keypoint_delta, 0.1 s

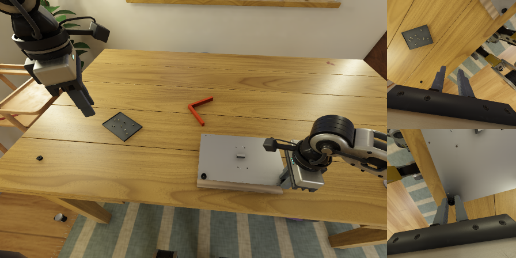R 259 455 191, 1 100 0, 17 0 99, 16. L -236 251 278, 0 100 0, 42 0 -91, 27. Base. Head 5 50. Camera 533, 0 77 64, 100 0 0

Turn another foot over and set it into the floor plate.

R500502500503500515497500485 L500500500 B500500500
